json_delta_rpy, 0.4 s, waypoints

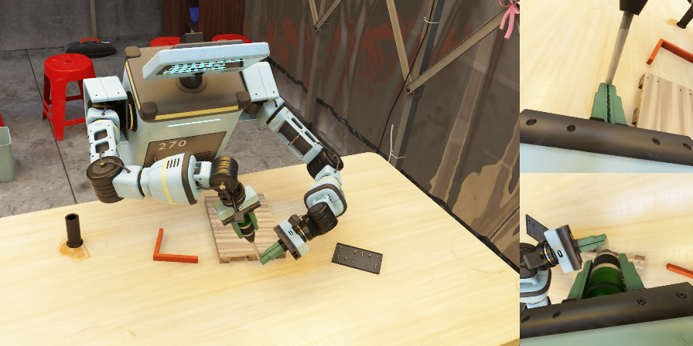R 571 14 189, 0 38 -93, 0 -93 -38, 38. L 571 76 65, 0 -86 -51, -100 0 0, 1. Base. Camera 1657 -544 1150, -74 40 -54, 42 90 9

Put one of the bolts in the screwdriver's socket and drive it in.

{"right": {"position": {"x": -1.0, "y": -2.0, "z": 5.1}, "rotation": {"roll": 0.1, "pitch": -0.1, "yaw": 0.1}, "grip": 0.00}, "left": {"position": {"x": -0.1, "y": -0.8, "z": 0.2}, "rotation": {"roll": 0.2, "pitch": 0.0, "yaw": 0.0}, "grip": 0.00}, "base": {"forward": -0.7, "left": -0.2, "turn_left": 0.0}}
